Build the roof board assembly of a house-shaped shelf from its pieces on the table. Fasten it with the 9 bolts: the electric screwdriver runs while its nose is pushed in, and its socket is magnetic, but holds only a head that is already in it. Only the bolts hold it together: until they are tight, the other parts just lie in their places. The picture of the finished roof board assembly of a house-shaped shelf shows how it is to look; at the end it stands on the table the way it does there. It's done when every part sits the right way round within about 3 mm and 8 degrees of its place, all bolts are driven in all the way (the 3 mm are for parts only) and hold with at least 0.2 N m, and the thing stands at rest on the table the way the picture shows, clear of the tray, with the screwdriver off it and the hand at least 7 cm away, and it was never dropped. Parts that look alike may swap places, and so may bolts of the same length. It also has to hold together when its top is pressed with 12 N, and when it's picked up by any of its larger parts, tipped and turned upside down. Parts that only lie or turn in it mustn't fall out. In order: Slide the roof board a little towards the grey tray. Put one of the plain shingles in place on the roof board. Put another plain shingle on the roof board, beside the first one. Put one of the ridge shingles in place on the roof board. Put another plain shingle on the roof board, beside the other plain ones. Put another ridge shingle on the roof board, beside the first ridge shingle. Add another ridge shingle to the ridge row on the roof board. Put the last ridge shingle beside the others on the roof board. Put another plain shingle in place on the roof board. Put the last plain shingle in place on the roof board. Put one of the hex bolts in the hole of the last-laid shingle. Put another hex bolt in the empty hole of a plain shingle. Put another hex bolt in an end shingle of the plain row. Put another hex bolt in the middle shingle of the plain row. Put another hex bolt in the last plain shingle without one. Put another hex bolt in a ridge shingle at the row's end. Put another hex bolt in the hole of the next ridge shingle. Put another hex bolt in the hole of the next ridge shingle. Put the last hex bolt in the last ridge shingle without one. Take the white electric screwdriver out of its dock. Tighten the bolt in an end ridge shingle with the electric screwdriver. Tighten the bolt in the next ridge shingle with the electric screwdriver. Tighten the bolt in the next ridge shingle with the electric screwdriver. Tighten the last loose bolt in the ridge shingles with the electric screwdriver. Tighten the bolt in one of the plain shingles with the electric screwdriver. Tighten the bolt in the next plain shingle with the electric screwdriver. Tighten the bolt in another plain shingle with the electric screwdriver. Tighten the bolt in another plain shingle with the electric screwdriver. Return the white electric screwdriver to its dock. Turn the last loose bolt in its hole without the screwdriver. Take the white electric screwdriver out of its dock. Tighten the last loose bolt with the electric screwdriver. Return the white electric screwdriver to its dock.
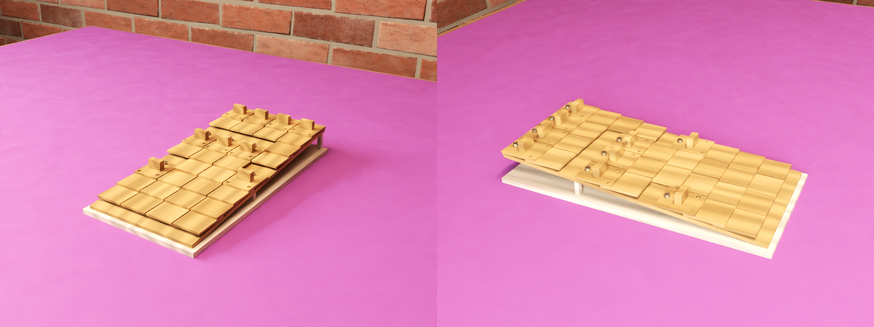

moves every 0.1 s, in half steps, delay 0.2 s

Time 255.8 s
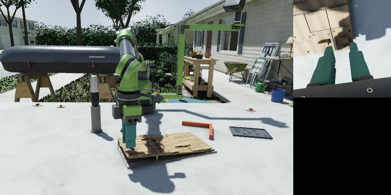C514 R487573404500600500535500406026e479493479

R404488545501504498500
R402492544
R404496545502502501500
R407500548502502501500
R407500548500504500500
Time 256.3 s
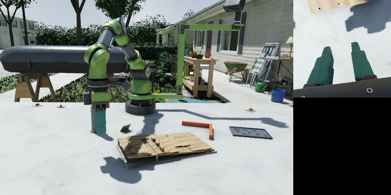C514 R462567416501600500533499406032e467484490

R407500548500504500500e461492535
R407498551
R407494553502504501500
R408494556
R409494558500504500500
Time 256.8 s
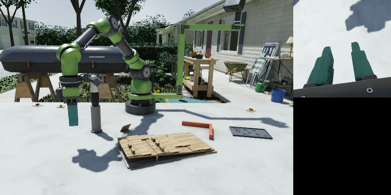C514 R436567429500600500531500405032e457481499

R410496563
R415498570500502500500e484492529
R421500578500504500500e498488522
R425500583e505488517
R429500584502504501500e503490513
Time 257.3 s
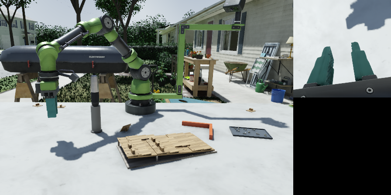C514 R412566446500600500528500404032e450480508

R433500582e501494508
R440502586500504500500e501496506
R449506588500504500500e503496505
R457506591e503496505
R461502595500504500500e501494508
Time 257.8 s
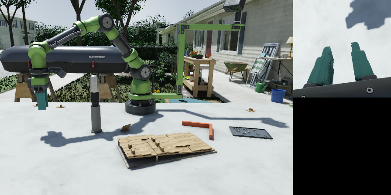C514 R393566469500600500524500403032e451478511

R466502599e500494513
R473506602502504501500e498496509
R479508604e499498504
R482508604500502500500e496500507
R485508607500504500500e491502508
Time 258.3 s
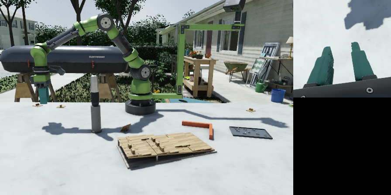C514 R383567495500600500521500402032e451476514

R487508608e489506504
R488506606501504498500e483512499
R485506607e474520500
R481508609502502501500e466526501
R478512609502504501500e459534503
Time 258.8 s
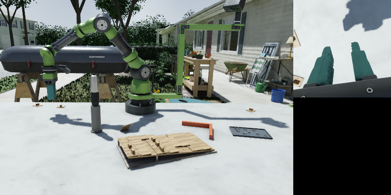C514 R379569524500600500518500402032e448477515

R484524593e456540500
R492538571500502500500e458544497
R496542543e468542489
R498538519e477536484
R499526504
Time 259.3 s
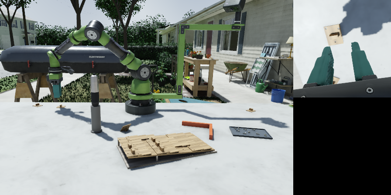C514 R375575550500600500515500401032e437487515

hold
hold
R500500500
hold
hold
hold
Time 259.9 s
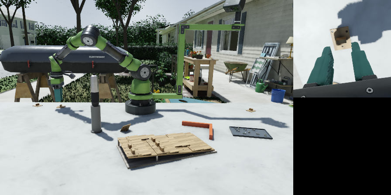C514 R375580553500600500515500401032e434492514

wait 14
R500508500e498512490
R500522500e491526482
R501530498e488530480
R502530501500502500500
R502526501e490524490
R500522500
R498514499e496516489
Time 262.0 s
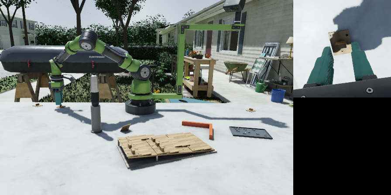C514 R375586553500600500515500401032e432497510

hold
hold
hold
R500500500500500500482
hold
hold
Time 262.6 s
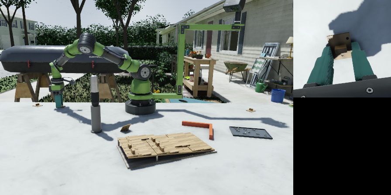C514 R375589553500600500515500401032e431501509

hold
hold
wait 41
R501492498
R501470498
R502448488
